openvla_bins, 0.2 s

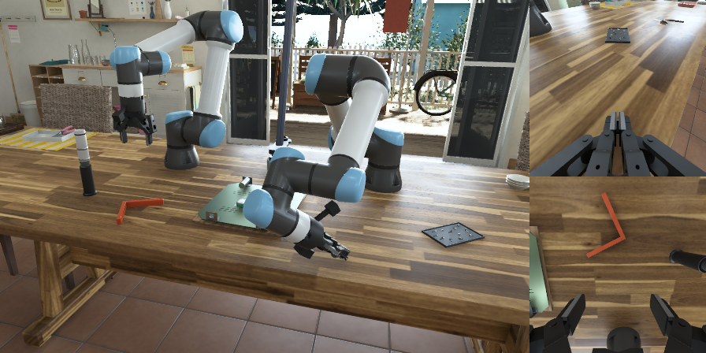R -428 -120 1303, -2 93 37, -96 -11 24, 85. L 193 187 998, 75 43 51, 39 34 -86, 3. Camera 1338, 1 -93 -37

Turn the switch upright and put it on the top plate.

105 113 126 128 128 128 254 126 113 129 115 120 125 1
